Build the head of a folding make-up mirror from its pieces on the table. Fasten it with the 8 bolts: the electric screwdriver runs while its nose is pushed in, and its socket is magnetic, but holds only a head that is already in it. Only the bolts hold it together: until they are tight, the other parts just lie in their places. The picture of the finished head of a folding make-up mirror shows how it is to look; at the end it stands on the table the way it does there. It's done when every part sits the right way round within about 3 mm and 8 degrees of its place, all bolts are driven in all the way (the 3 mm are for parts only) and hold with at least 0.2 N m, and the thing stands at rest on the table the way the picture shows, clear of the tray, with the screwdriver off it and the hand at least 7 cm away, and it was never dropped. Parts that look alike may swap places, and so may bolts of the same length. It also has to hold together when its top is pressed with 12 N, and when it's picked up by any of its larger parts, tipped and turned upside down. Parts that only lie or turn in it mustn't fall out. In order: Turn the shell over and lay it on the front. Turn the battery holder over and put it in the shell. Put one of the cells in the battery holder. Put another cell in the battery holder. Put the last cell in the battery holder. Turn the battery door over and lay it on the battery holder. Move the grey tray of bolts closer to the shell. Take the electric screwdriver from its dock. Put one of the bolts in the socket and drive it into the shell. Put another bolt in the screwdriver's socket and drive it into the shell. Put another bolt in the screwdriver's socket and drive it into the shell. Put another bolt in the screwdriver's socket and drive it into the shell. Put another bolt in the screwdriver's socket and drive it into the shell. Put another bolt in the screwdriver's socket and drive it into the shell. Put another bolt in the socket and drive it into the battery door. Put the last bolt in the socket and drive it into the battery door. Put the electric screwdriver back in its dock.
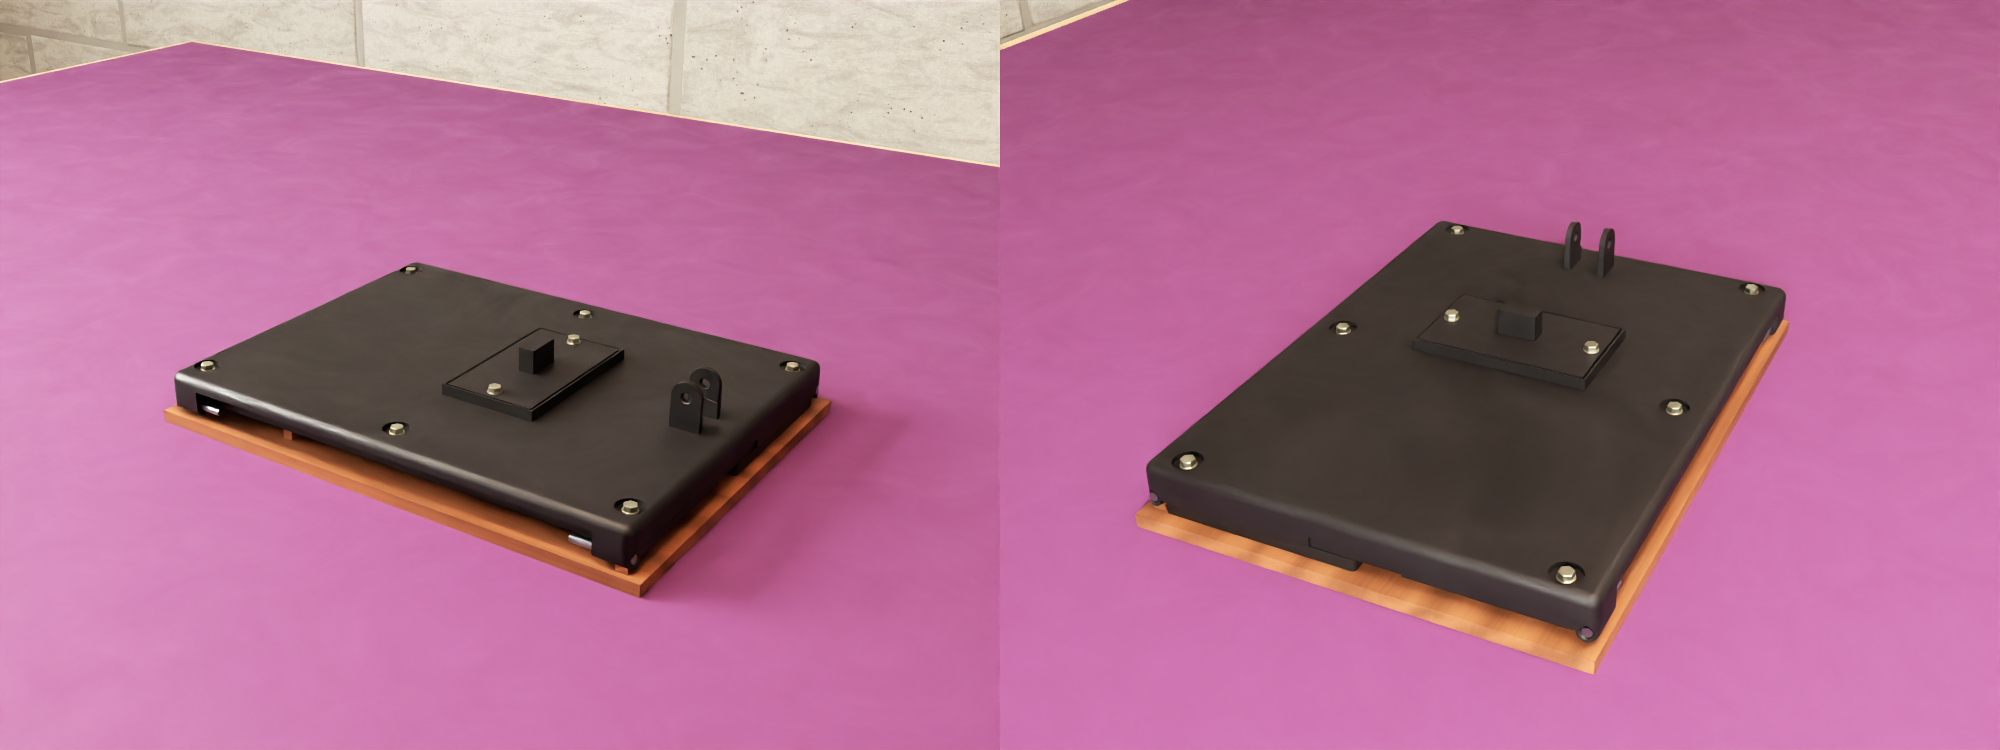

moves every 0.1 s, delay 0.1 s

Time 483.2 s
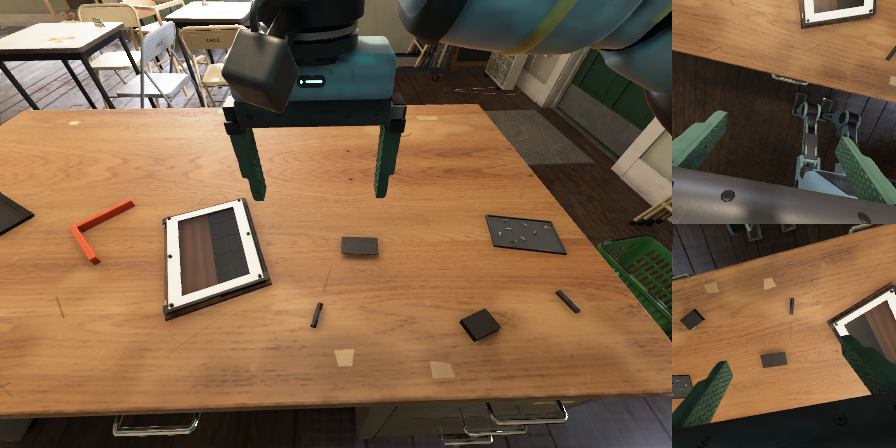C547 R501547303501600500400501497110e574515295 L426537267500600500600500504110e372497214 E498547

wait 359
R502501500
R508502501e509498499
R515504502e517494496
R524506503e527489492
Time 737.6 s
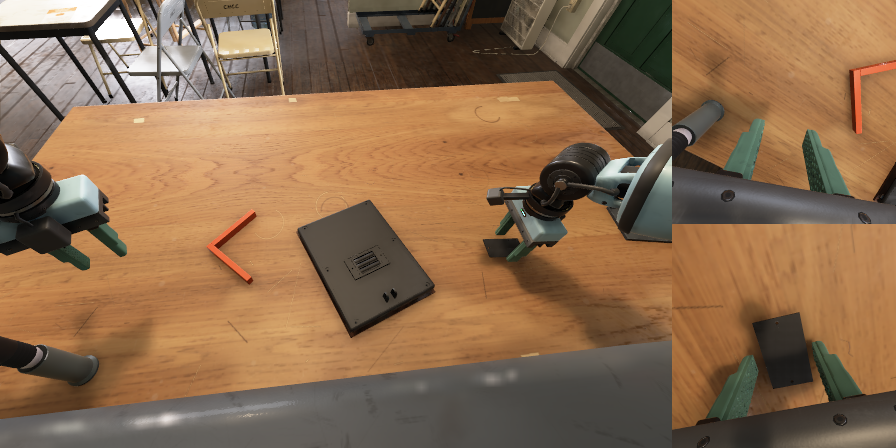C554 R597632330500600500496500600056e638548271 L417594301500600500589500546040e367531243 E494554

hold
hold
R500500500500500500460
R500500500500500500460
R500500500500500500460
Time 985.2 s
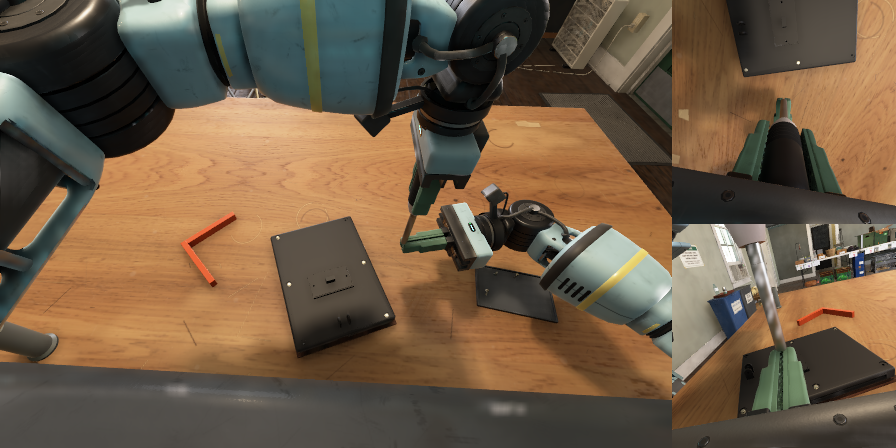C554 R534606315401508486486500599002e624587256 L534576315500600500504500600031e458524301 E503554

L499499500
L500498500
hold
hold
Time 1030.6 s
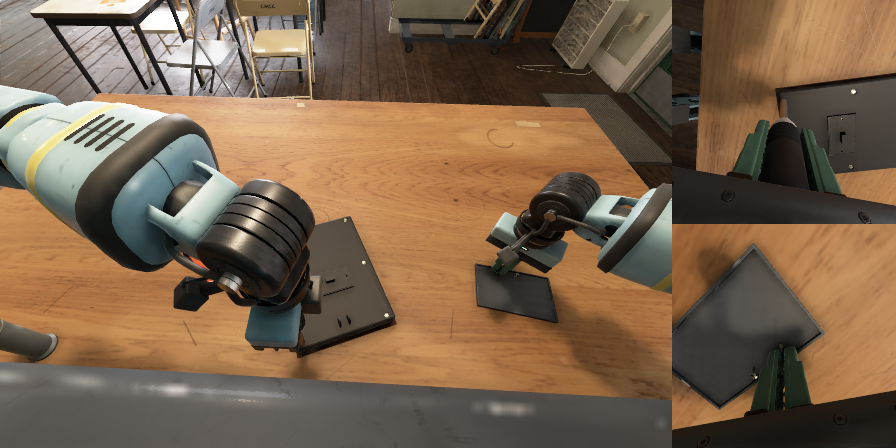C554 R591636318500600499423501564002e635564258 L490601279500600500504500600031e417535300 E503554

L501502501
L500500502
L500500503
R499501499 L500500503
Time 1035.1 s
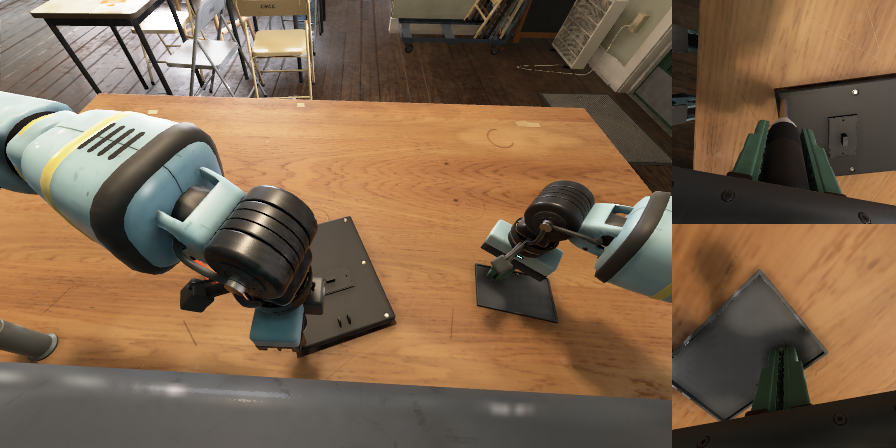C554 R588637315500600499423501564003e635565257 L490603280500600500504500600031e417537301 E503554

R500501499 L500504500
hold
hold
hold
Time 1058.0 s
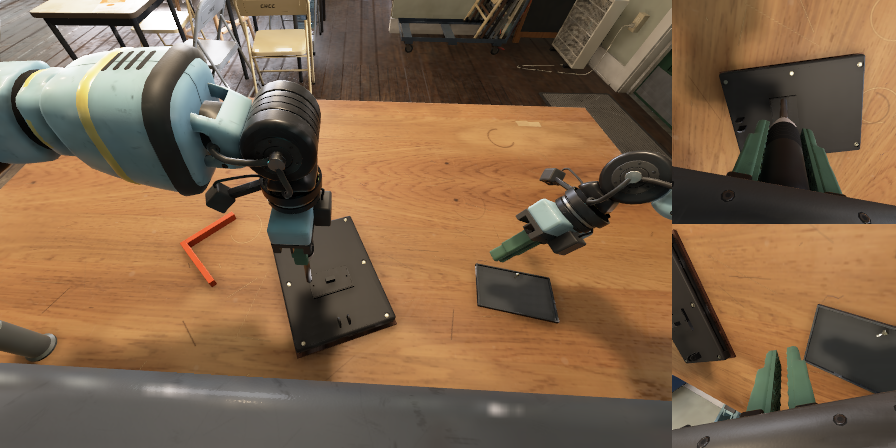C554 R581615314457590495590544507008e642550251 L492596306499600500504500600031e416534300 E503554

R522505499493524483500
R522504499494525483500
R521504499495525483500
R520504499497525484500
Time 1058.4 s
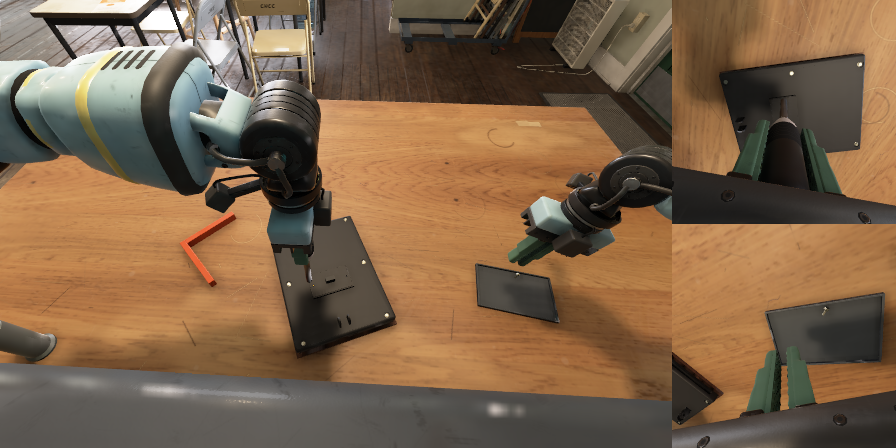C554 R591617314480598498593518469008e643548251 L492596306499600500504500600031e416534300 E503554

R519506500498522486500
R516511499499518488500
R511517499500512491500
R506521500500507495500
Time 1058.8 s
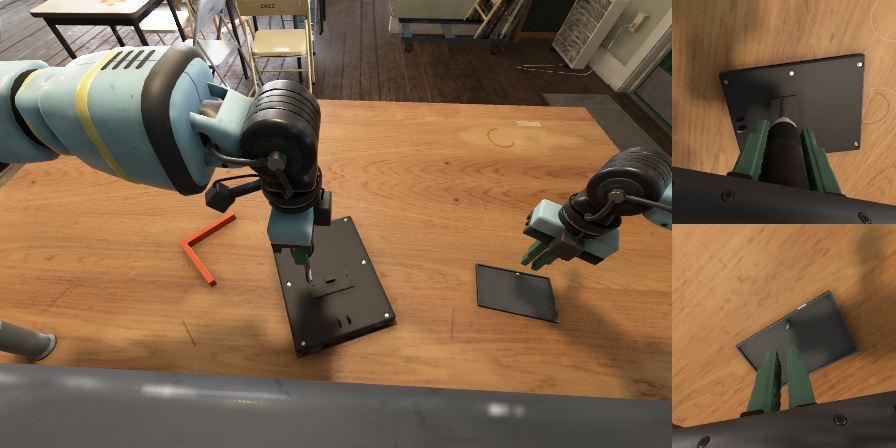C554 R598621314497600499584502445008e642548252 L492596306499600500504500600031e416534300 E503554

R503523500e496504505
R500522500500501499500
R500517500
R500512499
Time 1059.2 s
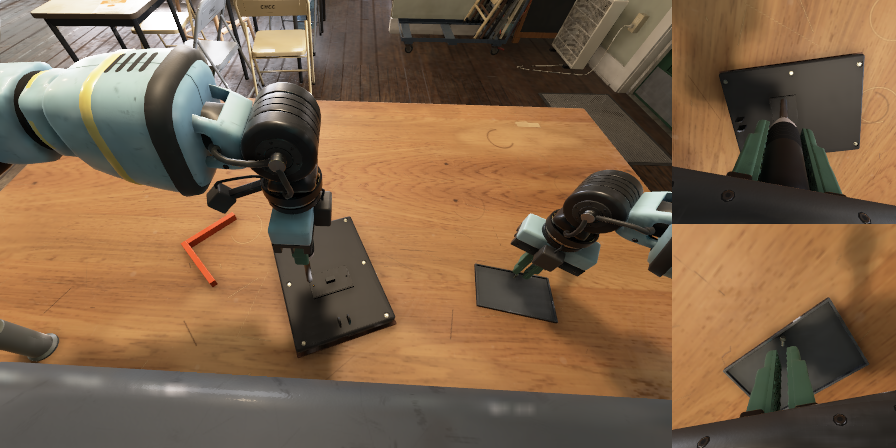C554 R599632314501600499581499442008e640552255 L492597306499600500504500600031e416535300 E503554

R500506500
hold
hold
hold
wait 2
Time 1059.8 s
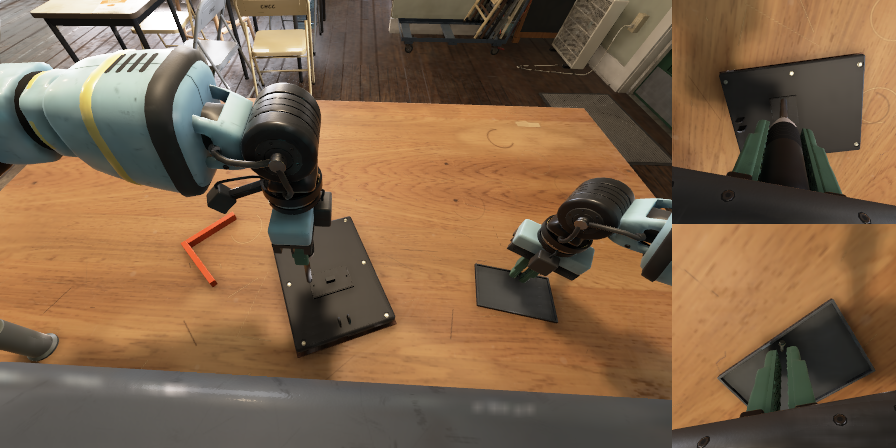C554 R599634314501600499581499442008e640553255 L492596306499600500504500600031e416535300 E503554

hold
hold
hold
hold
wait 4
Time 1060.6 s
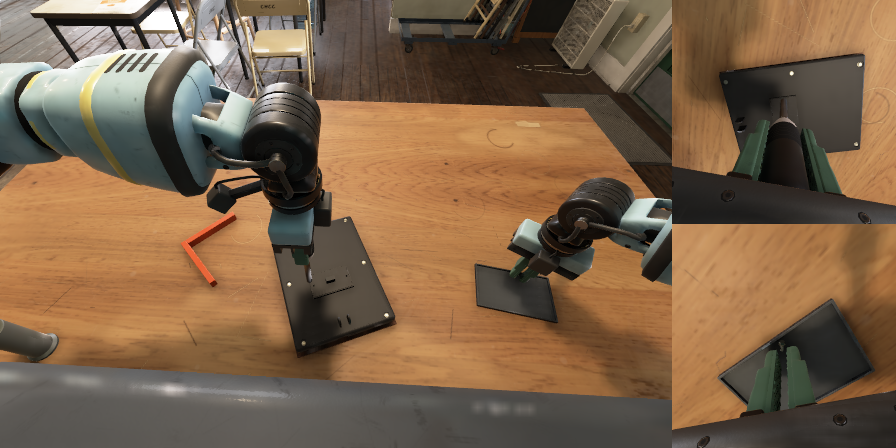C554 R599634314501600499581499442008e640553255 L492596306499600500504500600031e416535300 E503554

hold
hold
hold
hold
hold
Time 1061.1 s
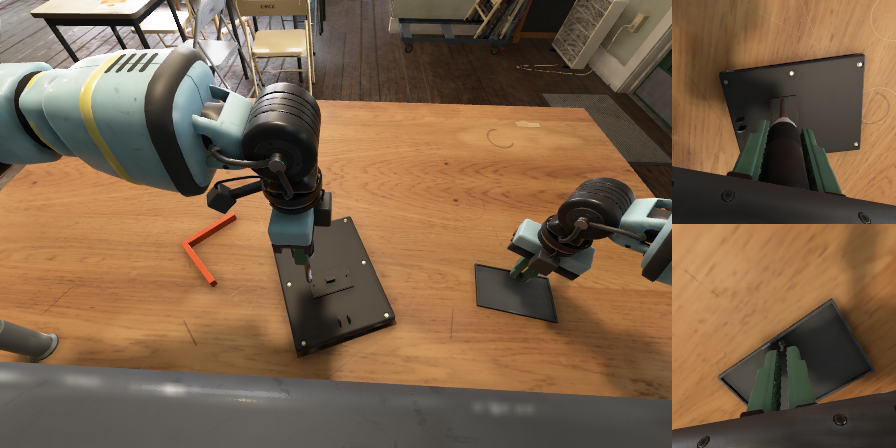C554 R599634314501600499581499442008e640553255 L492596306499600500504500600031e416535300 E503554

hold
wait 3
R500502499 L501501500
R499506499 L503504500
R498509499500499500500 L503506499
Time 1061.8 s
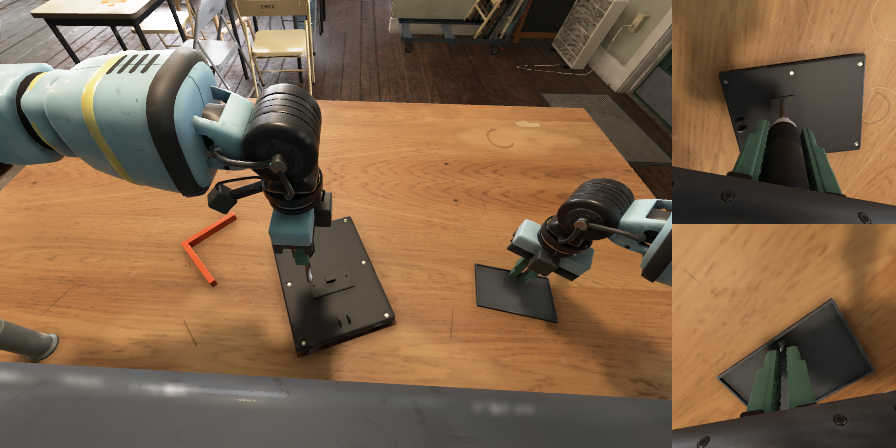C554 R599634314501600499581499442008e640553255 L492597306499600500504500600031e416535300 E503554

R499508499 L503506499
R500505500 L502505499
R500502500 L501504499
R500501500500500500497 L501502500
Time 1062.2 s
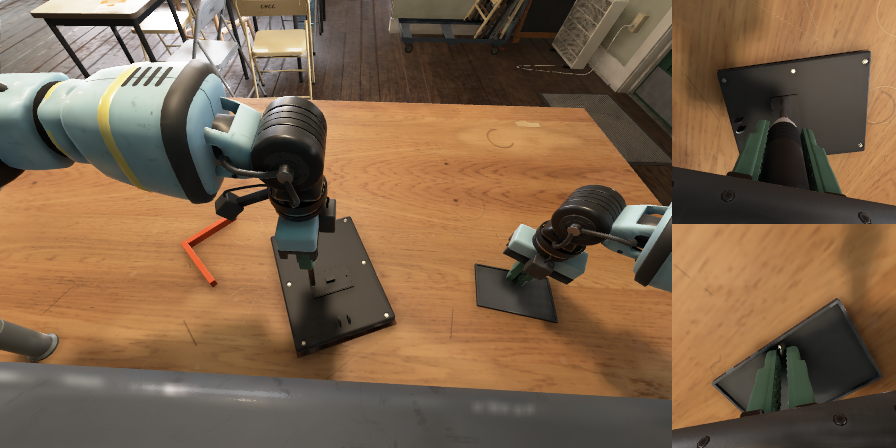C554 R598637313501600499582499442008e640554255 L493600306499600500504500600031e417536301 E503554

L501501502
R500501500500500500504
L500500503
hold
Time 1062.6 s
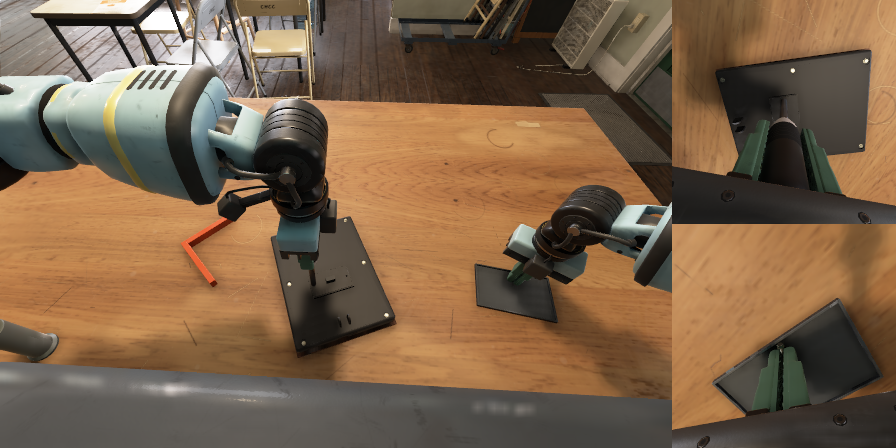C554 R598637314501600500582499442002e640554255 L494601307499600500504500600031e418537301 E503554

hold
L499499500
L499500499
L499500498
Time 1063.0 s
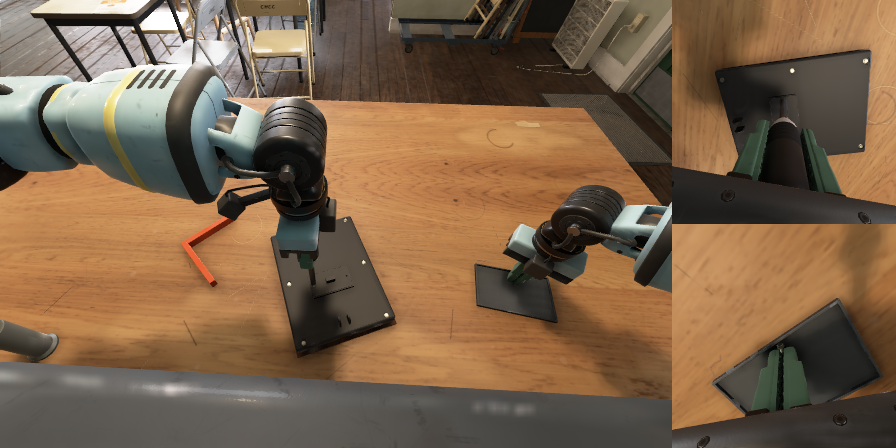C554 R598637314501600500582499442003e640554255 L494601307500600500504500600031e417537301 E503554

L499500497
L500500499
L501500501
L501500502
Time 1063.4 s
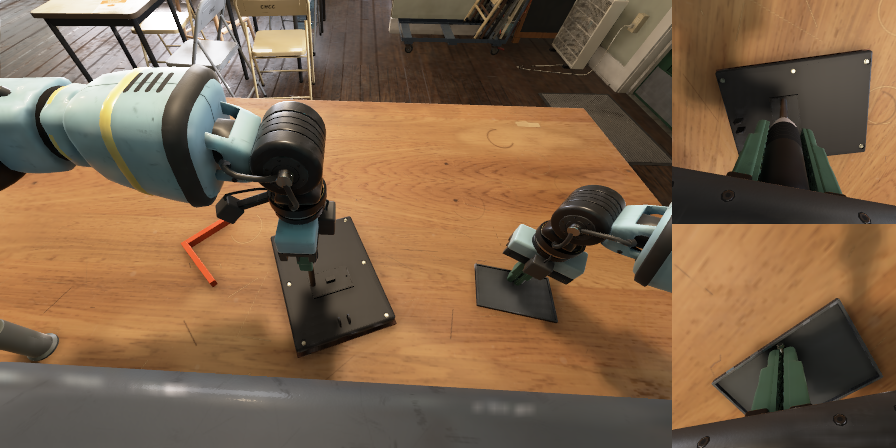C554 R598637314501600499582499442003e640554255 L494601306500600500504500600031e417537301 E503554

L501500501
hold
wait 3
L500500500
R501500501 L500501500
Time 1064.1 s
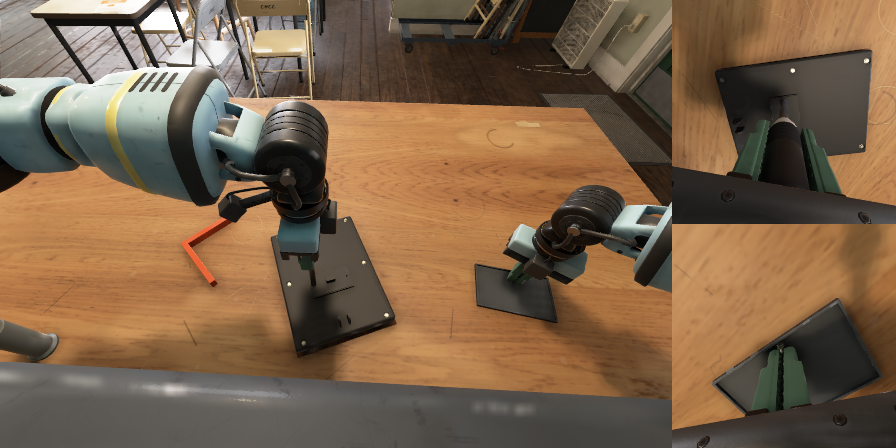C554 R598637313501600499582499442003e640554255 L494601306499600500504500600031e418537301 E503554

R501501501 L500503500
L501504500
R501501501 L501504500
R501502501 L500505500
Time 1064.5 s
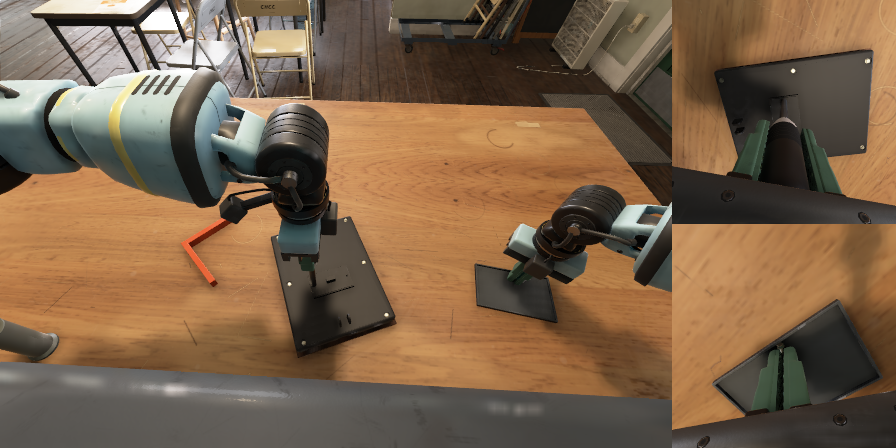C554 R599637314500600499582499442003e640554255 L494602306499600500504500600031e418538301 E503554

L500504500500500499500
L500504500
hold
R501502501500500500497
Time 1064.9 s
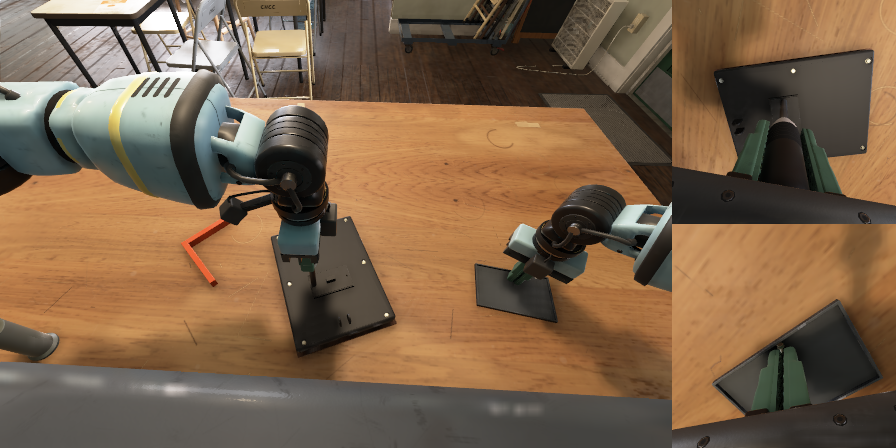C554 R599637314500600499582499442003e640554256 L494602306499600500504500600031e418538301 E503554

hold
L500504500
R501502501500500500507
hold
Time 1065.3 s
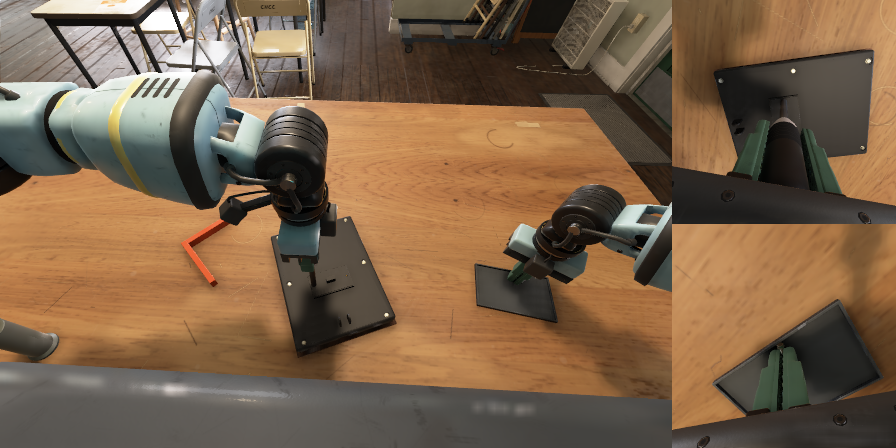C554 R599637314500600500582500442001e640555256 L494602306500600500504500600031e418538301 E503554

hold
hold
hold
hold
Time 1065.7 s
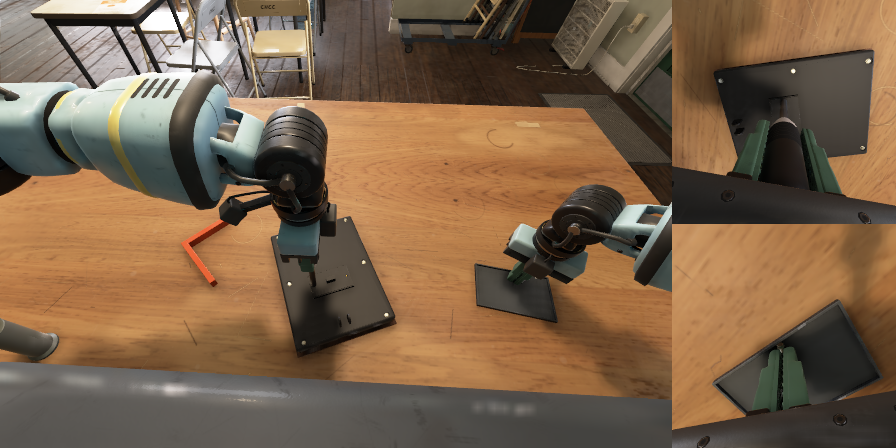C554 R599637314500600499582500442002e640554256 L494602306500600500504500600031e418538301 E503554

L500504501
hold
hold
hold
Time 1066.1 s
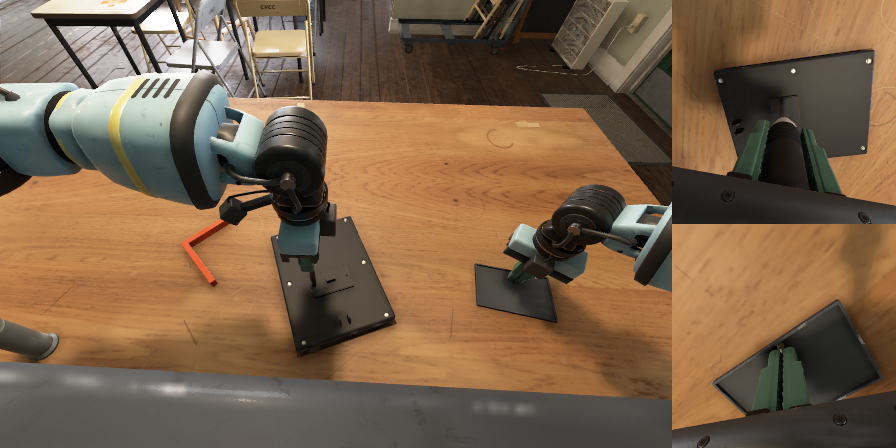C554 R599637314500600499582500442002e640554256 L494602306500600500504500600031e417538301 E503554

R501501501
R501498501
R501490501
R500480501 L500504500
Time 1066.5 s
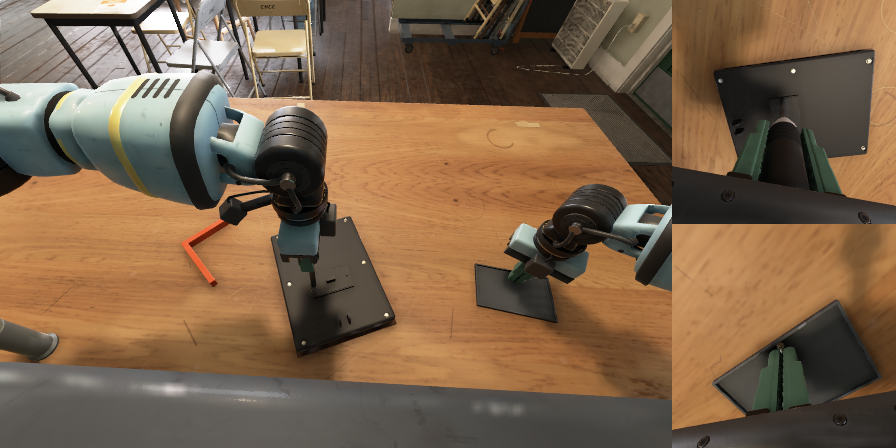C554 R599635314500600499582499442002e640554255 L494602306500600500504500600031e417538301 E503554

R499470500500499501500
R499462501499497502500
R494466502499491506500
R487480502500483511500 L500504500
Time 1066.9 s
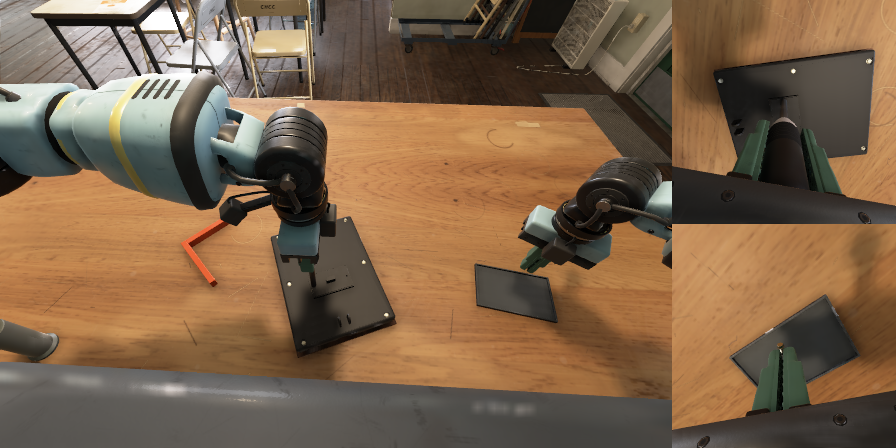C554 R598621314496600499585503448002e642549253 L494603306500600500504500600031e417538301 E503554

R481490501501478514500
R479495501502476516500
R479496501504475517500e501501499
R479496501505475518500 L500504500e500500500
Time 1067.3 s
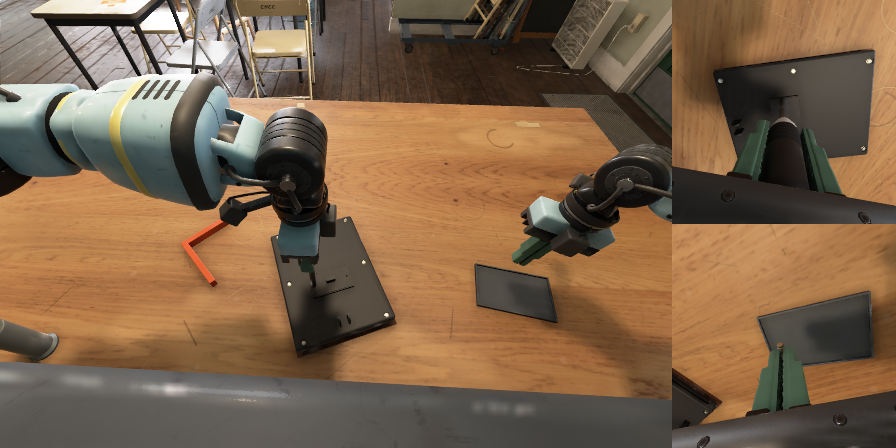C554 R589617314473596497595526482002e642549252 L494602306500600500504500600031e417538301 E503554

R479495500507476518500
R479496501509476518500
R479497501510477518500
R479495501511478518500
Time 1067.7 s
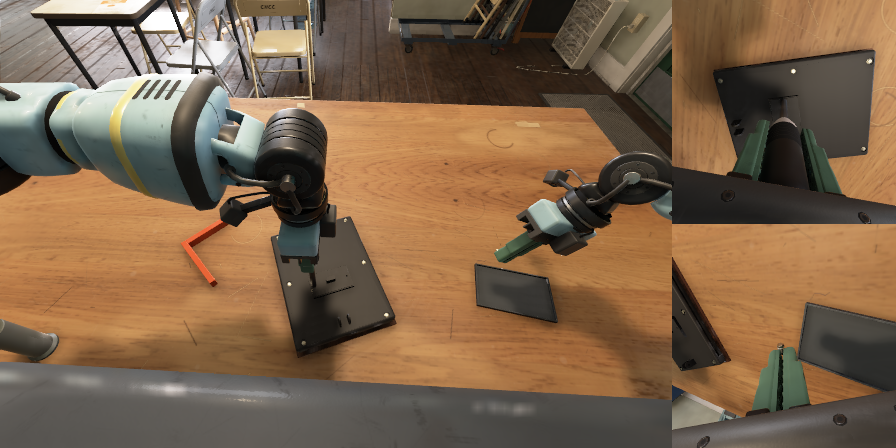C554 R579616315449586493584551520002e642552252 L494603306500600500504500600031e417538301 E503554

R479495501513479518500
R479495502514479519500
R479494502516480519500
R480494501517482519500
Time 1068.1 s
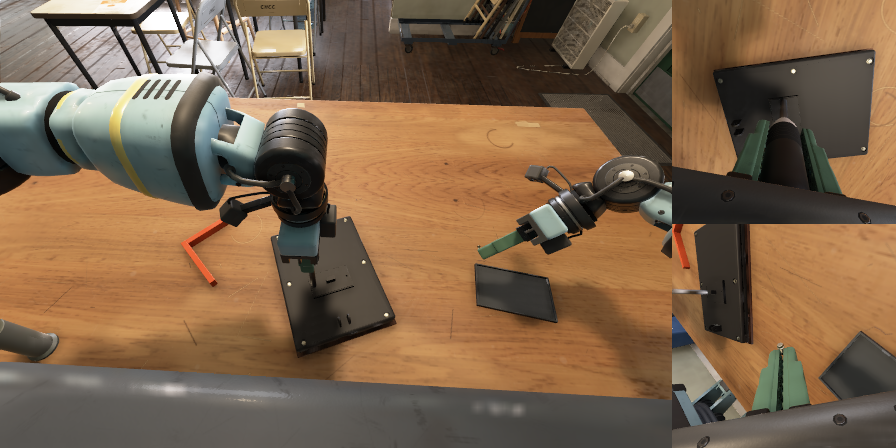C554 R570613315429570491555563555002e641557252 L494603306500600500504500600031e417538301 E503554

R481494501518484519500
R481495501519484519500
R481494502520486519500
R481493502520487519500
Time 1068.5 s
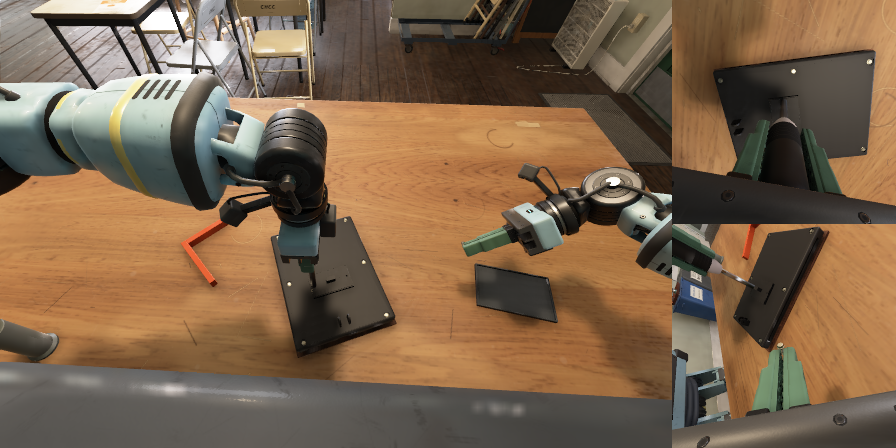C554 R561610316414549489521554581002e638565253 L494603306500600500503500600031e417538301 E503554

R482493501521489519500
R481494500522491520500
R481493500523492520500
R481493501523493520500
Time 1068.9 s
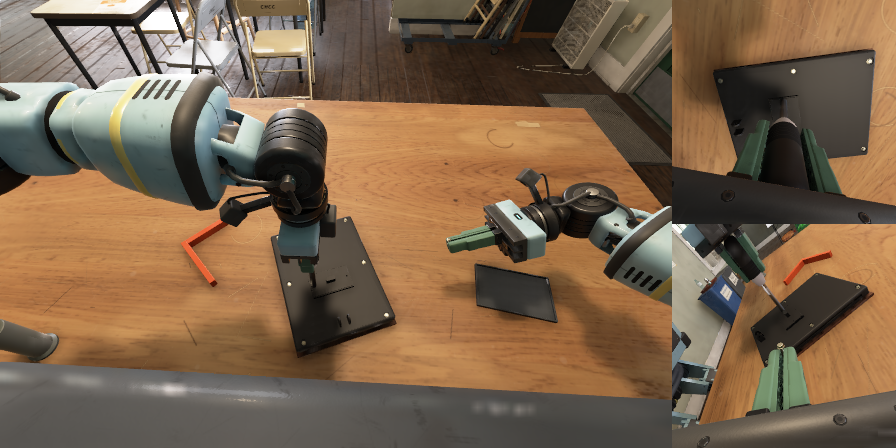C554 R553607316404525488495526596002e634574253 L494603306500600500504500600031e417538301 E503554

R483494501520495517500e488518503
R488496501516497513500
R493497501509499508500
R497499500503500503500
